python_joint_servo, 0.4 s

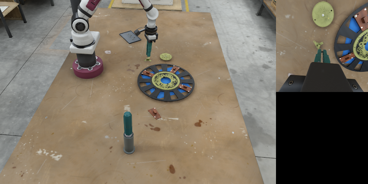R joints -18 34 114 -9 40 -17, 338 113 818, -5 0 -100, 39 -92 -2, 6. Camera 385 -996 1563, -7 72 -69, 100 10 0
arm.servo_j([-0.312, 0.596, 1.985, -0.152, 0.703, -0.290])
arm.gripper.move(0.006)

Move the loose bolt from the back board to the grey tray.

arm.servo_j([-0.567, 0.596, 2.002, -0.061, 0.715, 0.121])
arm.gripper.move(0.005)
